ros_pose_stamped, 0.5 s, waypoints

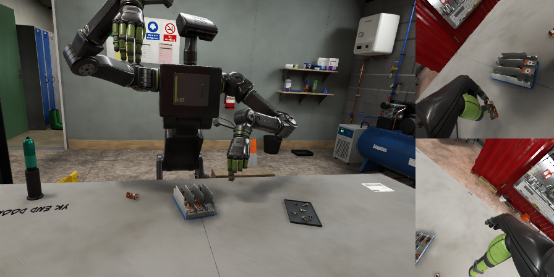R 515 -215 469, 0 0 -100, 100 0 0, 96, tips 15 -12 123, 21 106 124, 4 106 125, -13 107 122, -28 104 102. L 444 107 92, 0 0 -100, -89 45 0, 0, tips 15 -36 124, 16 -56 126, 7 -45 65, -10 -42 58, -21 -41 53. Base. Camera 1237 -176 441, -94 22 -25, 21 98 6
right_pose: {position: {x: 0.5154, y: -0.2153, z: 0.4687}, orientation: {x: -0.706, y: -0.708, z: 0.001, w: 0.002}}
right_gripper: {position: 0.0960}
right_thumb: {thumb_x: 0.0149, thumb_y: -0.0119, thumb_z: 0.1231}
right_index: {index_x: 0.0211, index_y: 0.1056, index_z: 0.1242}
right_middle: {middle_x: 0.0039, middle_y: 0.1062, middle_z: 0.1253}
right_ring: {ring_x: -0.0126, ring_y: 0.1067, ring_z: 0.1216}
right_little: {little_x: -0.0282, little_y: 0.1044, little_z: 0.1022}
left_pose: {position: {x: 0.4441, y: 0.1073, z: 0.0923}, orientation: {x: 0.524, y: -0.852, z: 0.000, w: 0.002}}
left_gripper: {position: 0.0000}
left_thumb: {thumb_x: 0.0151, thumb_y: -0.0364, thumb_z: 0.1244}
left_index: {index_x: 0.0160, index_y: -0.0558, index_z: 0.1259}
left_middle: {middle_x: 0.0066, middle_y: -0.0446, middle_z: 0.0654}
left_ring: {ring_x: -0.0096, ring_y: -0.0416, ring_z: 0.0585}
left_little: {little_x: -0.0213, little_y: -0.0414, little_z: 0.0528}
base: {forward: 0.0000, left: 0.0000, turn_left: 0.000}

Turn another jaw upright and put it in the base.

right_pose: {position: {x: 0.5152, y: -0.2172, z: 0.4684}, orientation: {x: -0.706, y: -0.708, z: 0.000, w: 0.002}}
left_pose: {position: {x: 0.4409, y: 0.0001, z: 0.0903}, orientation: {x: 0.753, y: -0.658, z: -0.001, w: 0.000}}
left_thumb: {thumb_x: 0.0159, thumb_y: -0.0427, thumb_z: 0.1220}
left_index: {index_x: 0.0170, index_y: -0.0491, index_z: 0.1238}
left_middle: {middle_x: 0.0066, middle_y: -0.0446, middle_z: 0.0653}
left_ring: {ring_x: -0.0097, ring_y: -0.0410, ring_z: 0.0592}
left_little: {little_x: -0.0210, little_y: -0.0408, little_z: 0.0529}
base: {forward: -0.0001, left: 0.0002, turn_left: 0.000}
